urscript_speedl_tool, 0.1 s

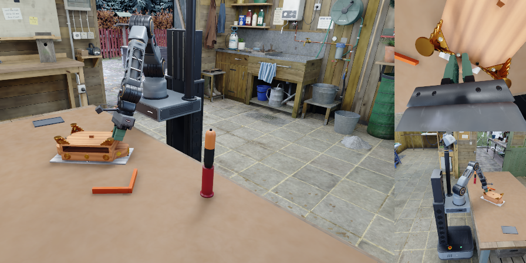R -319 452 1002, -30 93 -21, -58 -1 82, 11. Base. Camera 549, 1 39 92, 100 -3 0

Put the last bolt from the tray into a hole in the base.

speedl(in_tool([0.020, 0.015, -0.055, -0.02, 0.00, 0.04]), a=5)
rq_move(225)
set_base([0.000, 0.000, 0.00])
